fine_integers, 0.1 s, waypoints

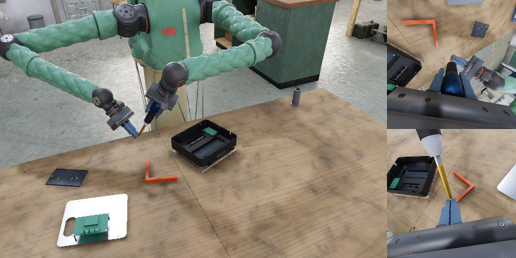R 611 -377 152, 54 46 -71, 64 -77 -1, 1. L 689 -311 293, -41 -34 -85, -46 -73 51, 34. Camera 1693 -548 913, -76 31 -57, 39 92 -2
61071,-37650,15166,-25209,-9088,-10412,107,68855,-31075,29285,25199,-7907,-4093,3403

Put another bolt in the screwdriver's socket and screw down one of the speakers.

61054,-37698,15200,-25191,-9080,-10427,31,68781,-31111,29349,24150,-10387,-3423,10
